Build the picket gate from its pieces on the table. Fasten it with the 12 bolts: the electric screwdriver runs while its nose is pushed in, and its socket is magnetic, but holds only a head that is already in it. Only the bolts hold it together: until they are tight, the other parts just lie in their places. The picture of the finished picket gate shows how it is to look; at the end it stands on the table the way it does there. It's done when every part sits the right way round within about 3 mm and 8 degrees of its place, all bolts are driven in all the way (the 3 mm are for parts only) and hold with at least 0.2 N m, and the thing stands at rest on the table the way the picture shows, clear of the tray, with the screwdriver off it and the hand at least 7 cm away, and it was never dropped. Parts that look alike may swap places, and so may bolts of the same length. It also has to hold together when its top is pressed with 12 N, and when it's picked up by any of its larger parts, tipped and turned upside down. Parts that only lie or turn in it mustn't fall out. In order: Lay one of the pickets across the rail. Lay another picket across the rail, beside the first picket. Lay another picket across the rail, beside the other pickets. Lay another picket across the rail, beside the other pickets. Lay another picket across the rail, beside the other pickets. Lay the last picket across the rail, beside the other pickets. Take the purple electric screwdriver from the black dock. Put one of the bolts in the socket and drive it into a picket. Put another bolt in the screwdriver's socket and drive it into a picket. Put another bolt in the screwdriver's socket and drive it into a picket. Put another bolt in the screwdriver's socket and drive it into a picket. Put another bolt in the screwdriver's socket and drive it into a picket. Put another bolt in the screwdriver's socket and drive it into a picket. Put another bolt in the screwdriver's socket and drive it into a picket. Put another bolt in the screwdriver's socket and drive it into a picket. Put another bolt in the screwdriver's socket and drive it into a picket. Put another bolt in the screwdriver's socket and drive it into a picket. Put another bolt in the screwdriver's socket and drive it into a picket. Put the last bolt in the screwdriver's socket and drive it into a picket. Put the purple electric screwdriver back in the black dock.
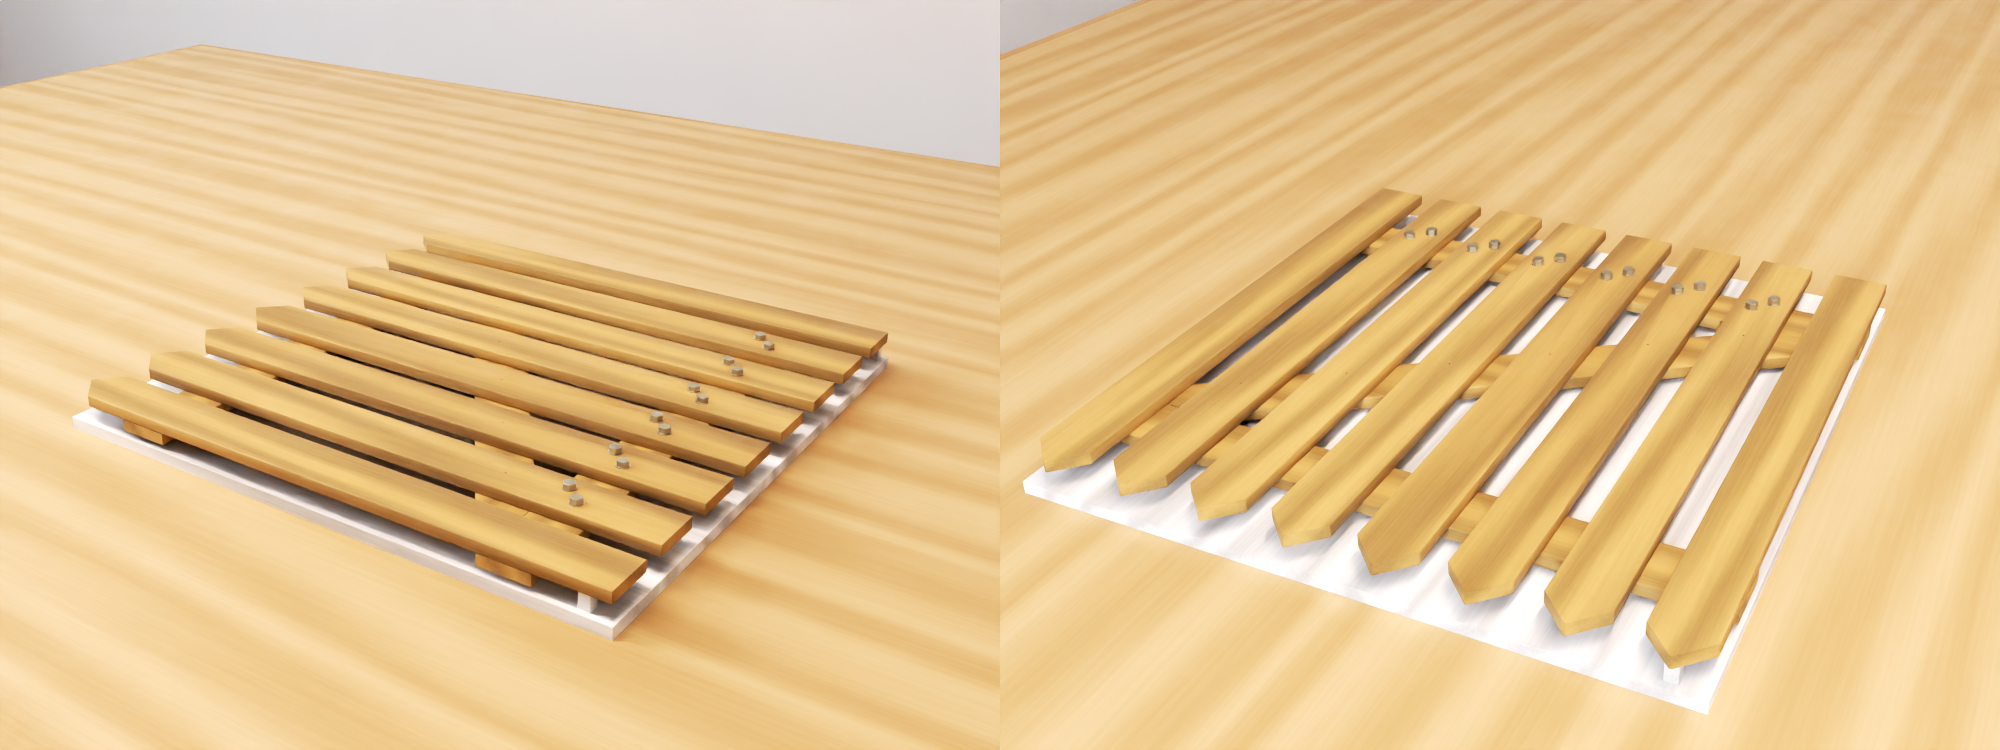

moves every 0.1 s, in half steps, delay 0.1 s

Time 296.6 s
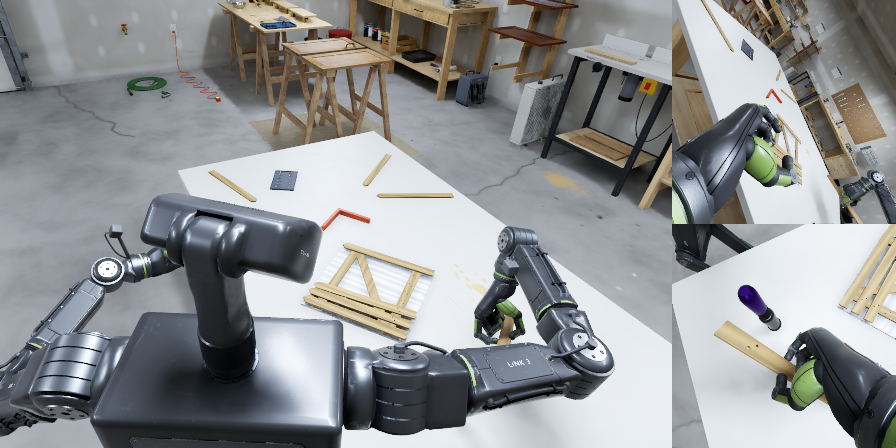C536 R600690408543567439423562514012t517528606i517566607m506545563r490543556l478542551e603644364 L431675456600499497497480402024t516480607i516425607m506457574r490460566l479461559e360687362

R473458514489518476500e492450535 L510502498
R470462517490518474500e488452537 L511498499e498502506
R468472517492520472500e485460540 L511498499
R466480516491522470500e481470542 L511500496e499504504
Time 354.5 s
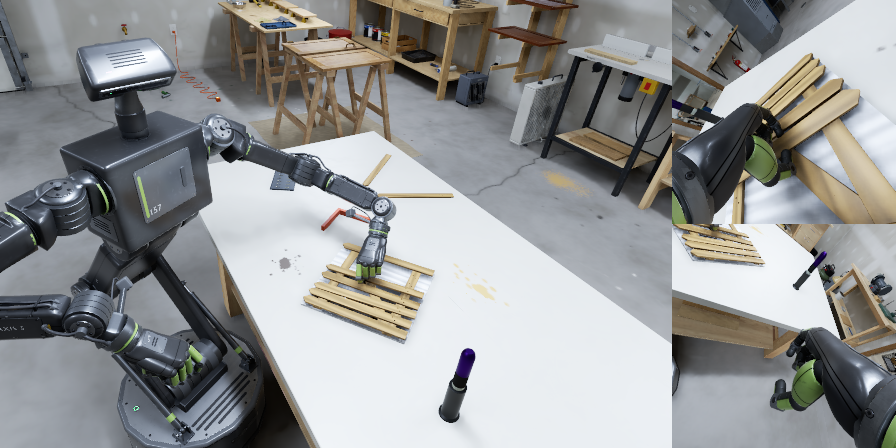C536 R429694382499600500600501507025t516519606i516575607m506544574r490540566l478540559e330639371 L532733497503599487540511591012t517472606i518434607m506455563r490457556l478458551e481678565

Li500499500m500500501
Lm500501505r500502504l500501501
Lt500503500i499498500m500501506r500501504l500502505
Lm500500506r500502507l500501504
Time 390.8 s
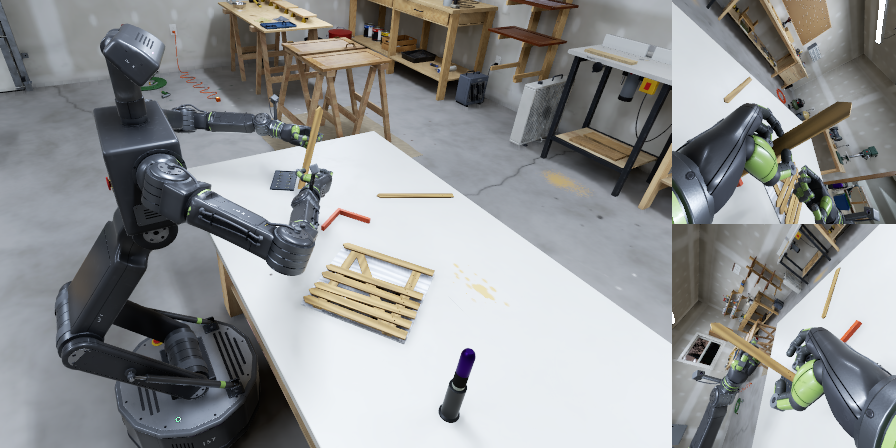C536 R486675561452500588586520547025t516519606i516575607m506544574r490540566l478540559e482654434 L487667595548495412414479454011t517471607i518434608m506455562r490457556l478458551e367668632

L494496400
L495496402498500499500e551422513
L493498417500498500500
L495502439e541462497
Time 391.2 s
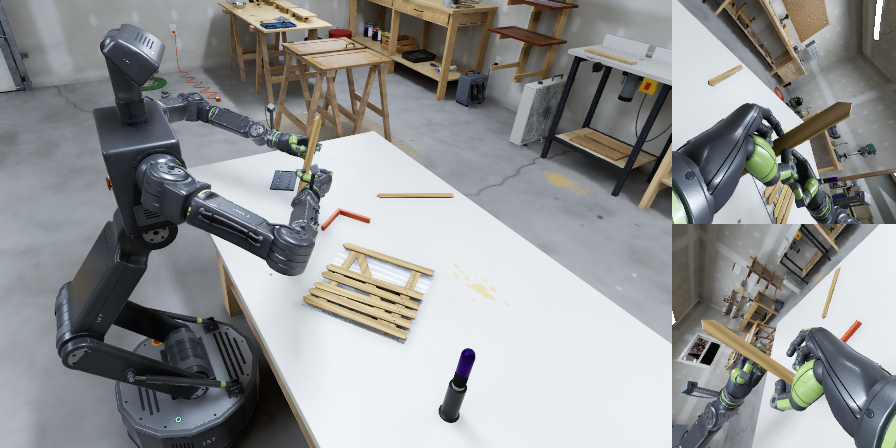C536 R486674561452500588586520547025t516519606i516575607m506544574r490540566l478540559e481654434 L487667574548494412414480454011t517471607i518434608m506455562r490457556l478458551e375655635

L495502465
hold
hold
hold
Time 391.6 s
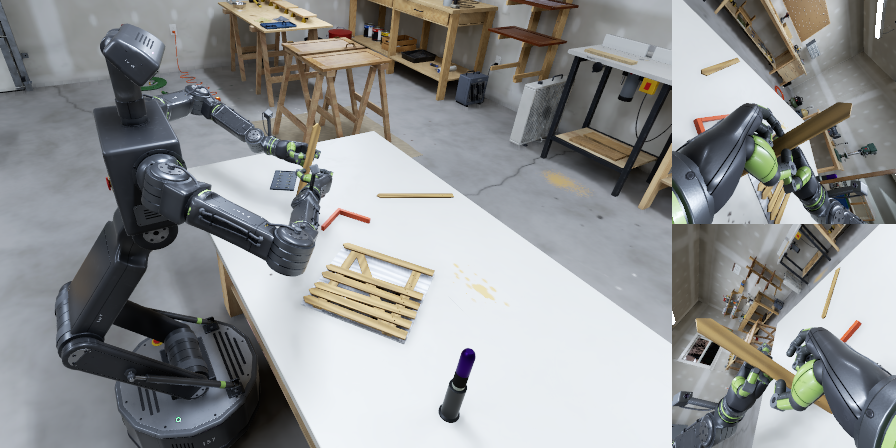C536 R486675561452500588586520547025t516519606i516575607m506544574r490540566l478540559e481654434 L486668565549495413414479453011t517471607i518434608m506455562r490457556l478458551e380650635

hold
hold
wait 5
Li501509495
hold
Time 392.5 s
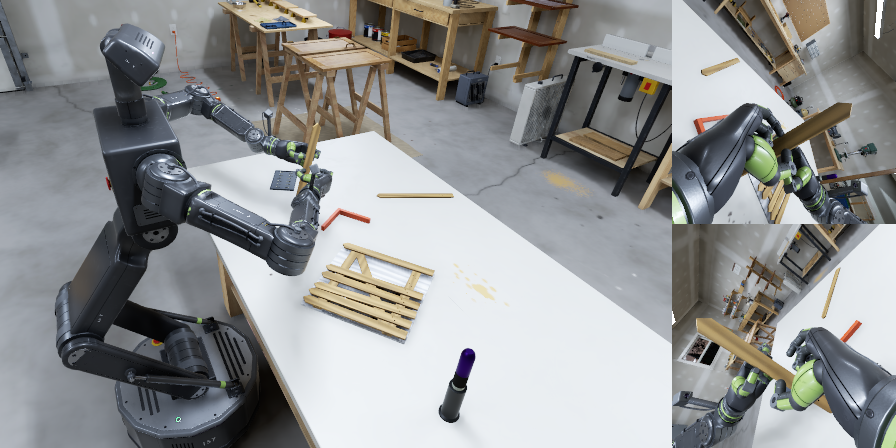C536 R486675561452500588586520547025t516519606i516575607m506544574r490540566l478540559e481654434 L486668566549495413414479453011t517471607i518434607m506455562r490457556l478458551e380650635

hold
hold
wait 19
R496498502
R491498511500502503500
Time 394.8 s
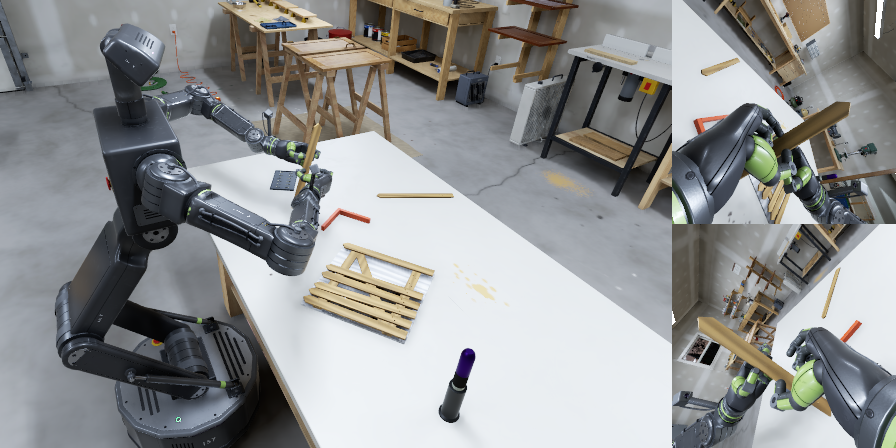C536 R486675561452500588586520547025t516519606i516575607m506544574r490540566l478540559e482654434 L486668566549495413414479453011t518471607i517434607m506455562r490457556l478458551e380650635

R488498521502504507500
R487496525501504508500
R487498525 L498498499i502509496
R488498521500502503500 Lt500491496
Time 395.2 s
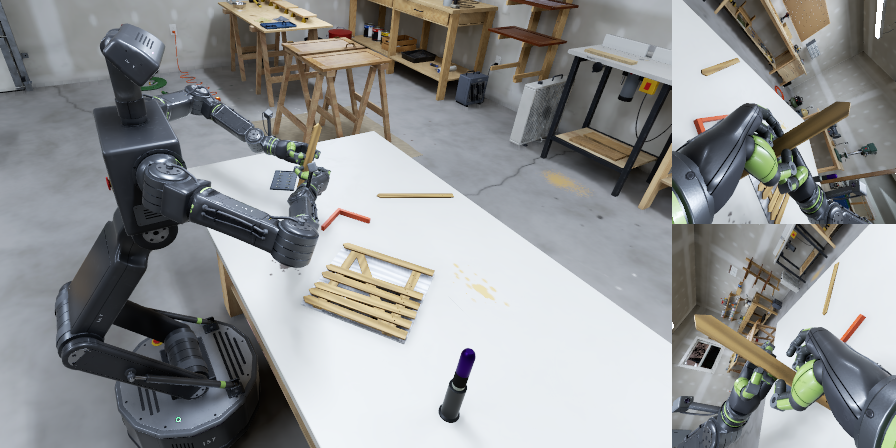C536 R484674565454497589586524545025t516519606i516575607m506544574r490540566l478540559e484652439 L486668566549495413414479453011t518471607i518434607m506455562r490457556l478458551e380650635

R489498517
R491498511500500500500
R494498508
hold
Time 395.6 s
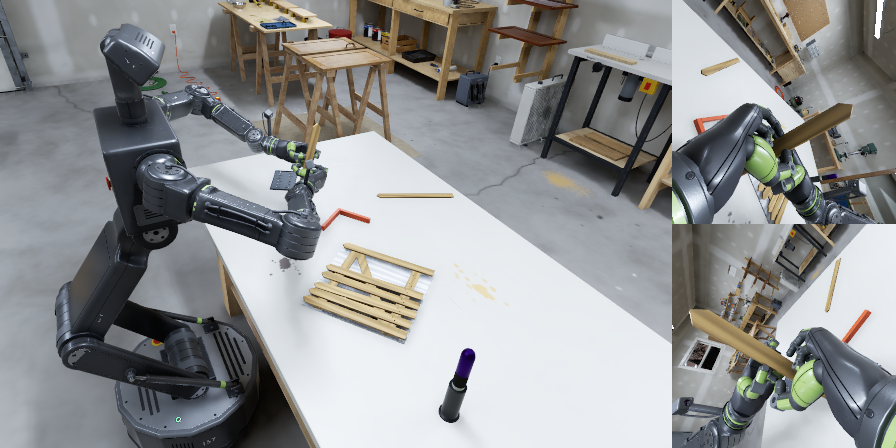C536 R483675569455497589586525545025t516519606i516575607m506544574r490540566l478540559e485651443 L486668566549495413414479453011t517471607i518434607m506455562r490457556l478458551e380650635

hold
Rt501503500i500497500
Rt501511500i501488500
Rt501511500
Ri501495500
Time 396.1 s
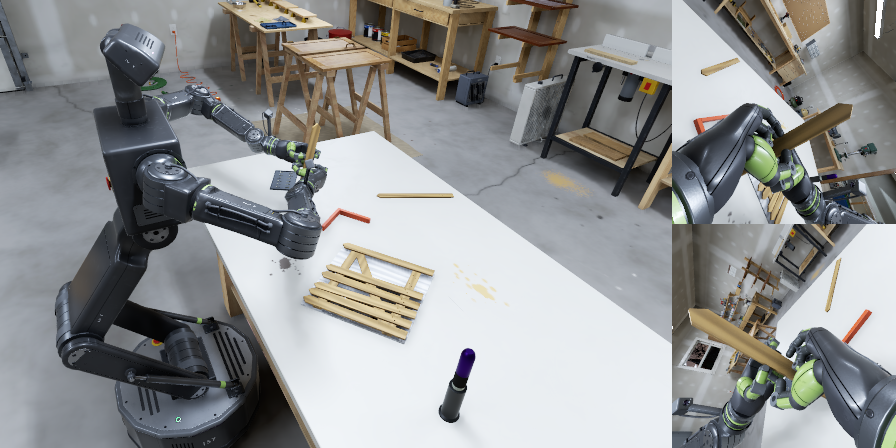C536 R483675569455497589586525545019t517523606i517571608m506544574r490540566l478540559e485651444 L486668566549495413414479453011t517471607i518434607m506455562r490457556l478458551e380650635

Rt500498500
Rt500498499i501496498m500500498r500500499l501500499
Rt500502497i501492496m500500497r500500497l501500497
Rt500505497i501492496m500500497
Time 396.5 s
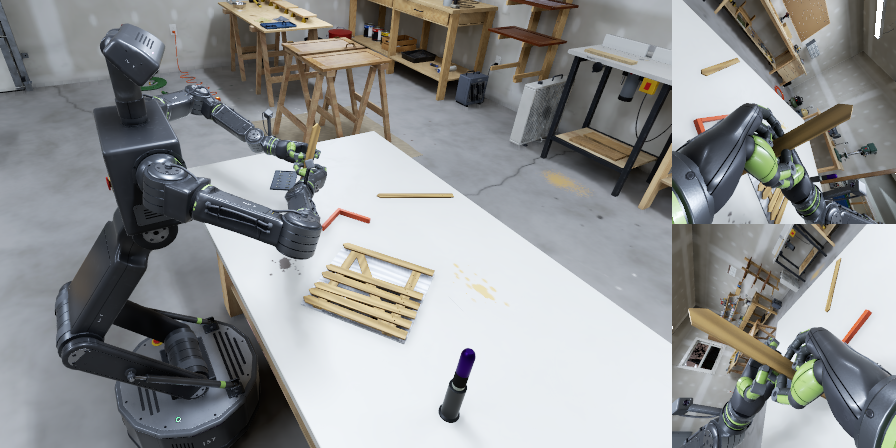C536 R483675569455497589586525545013t517526606i518566608m506544573r490540565l479540559e485651444 L486668565549495413414479453011t517471607i518435607m506455562r490457556l478458551e380650635

Rt501508498i501490497m500500497r500500497l501500497
Rm500500497r500500497l500500498
Rt501507498m500500497l500500498
Rt501508497i502490496m500500497r500500497l500500498
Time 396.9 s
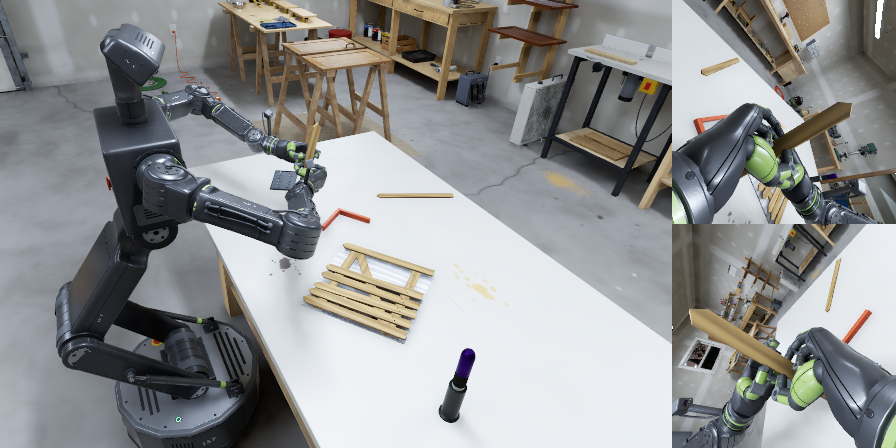C536 R483675569455497589586525545011t517528606i518564608m506544569r490540561l479540555e485651444 L486668565549495413414479453011t518471607i518435607m506455562r490457556l478458551e380650635

Rm500500497l500501498
Rm500500497r500501497l500501498
Rt501507497m500500497l500501498
Rm500501498l500501498
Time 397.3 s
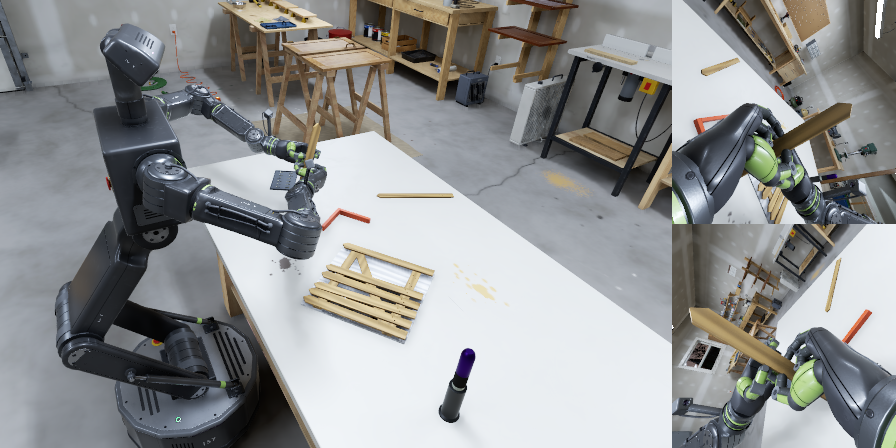C536 R483675569455497589586525545011t517528606i518564608m506544565r490541558l479541553e485651444 L486668566549495413414479453011t518471607i518435607m506455562r490457556l478458551e380650635

Rt500506497i501490496m500501498r500501499
Rm500501499l500501499
Rr499501499
Ri502491496r499501499
hold
hold
Rr500501500
Rt500505498
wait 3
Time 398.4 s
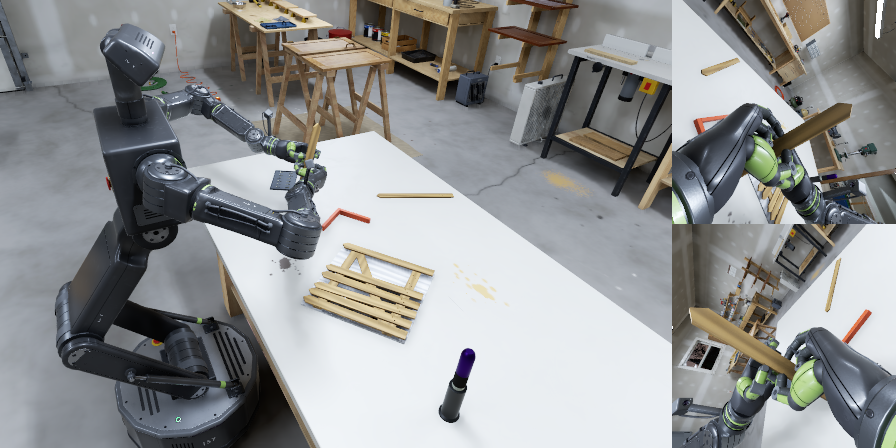C536 R483675569455497589586525545011t517528607i518564608m506545563r490543556l478542551e485651444 L486668566549495413414479453011t518471607i518435607m506455562r490457556l478458551e380650635

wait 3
Li501508497
Lt500495498i500504498
Lt500501500i500499500
Lt500503500i500498500
Lt500505502i500495500
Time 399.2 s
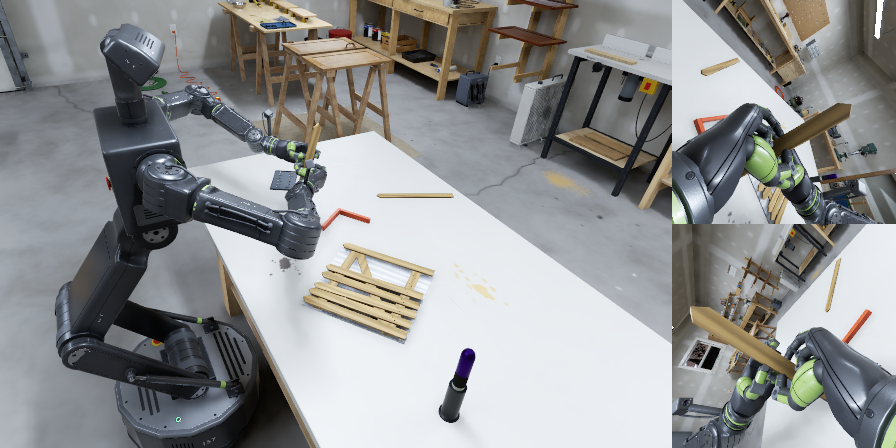C536 R483675569455496589586525545011t517528607i518564608m506545563r490543556l478542551e485651444 L486668566549495413414479453013t517472607i518434607m506455562r490457556l478458551e380650635

Lt499510500i499491500m500501503r500501502l500501501
Lt499508500m500501506r500501504l500501503
Lm500500507r500503505l501503504
Lt499501499i499499500m500500506r500501506l501501505
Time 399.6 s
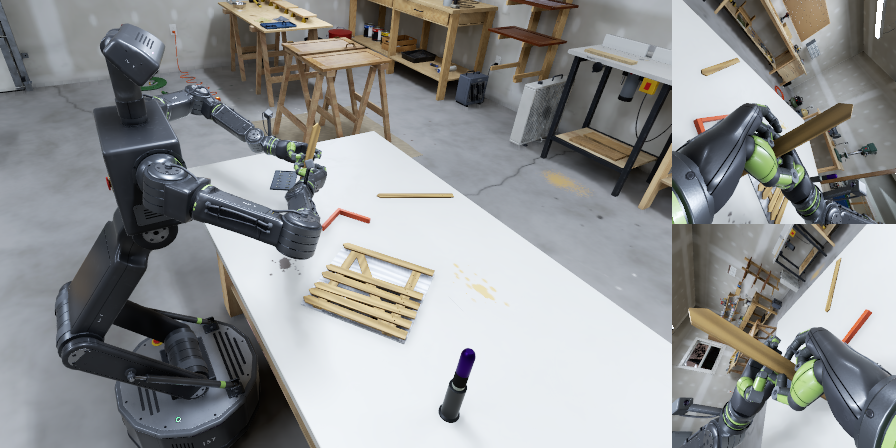C536 R483675569455497589586525545011t517528607i518564608m506545563r490543556l478542551e485651444 L486668566549495413414479453026t517481607i517425607m506456568r490459560l478460554e380650635

Rt501505498 L497496500m500500506
R498496499 L495496503r500499503l500500503
R501496493 L488498518r500500502
R504500485498500499500 L478500536m500500501r500500502l500500502
